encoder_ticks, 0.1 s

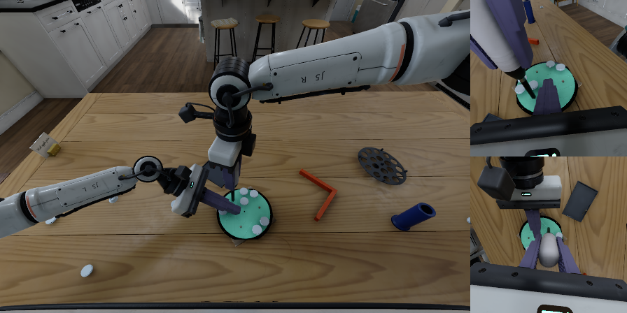R joints 105 11 -106 98 -76 75 12, 403 6 147, 0 0 -100, 94 -33 0, 33. L joints 48 45 -76 103 -72 47 -67, 363 0 45, -14 -81 -57, -98 18 -1, 0. Torso joints 339. Base. Head 0 50. Camera 147 0 543, 64 0 -77, 0 -100 0
3244,2173,839,3160,1178,2901,2188,33,2595,2560,1186,3226,1225,2580,1286,0,339,0,0,2048,2048,2617

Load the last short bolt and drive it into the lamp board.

3243,2171,838,3160,1177,2901,2191,0,2595,2560,1186,3226,1225,2580,1286,4,339,0,0,2048,2047,2617
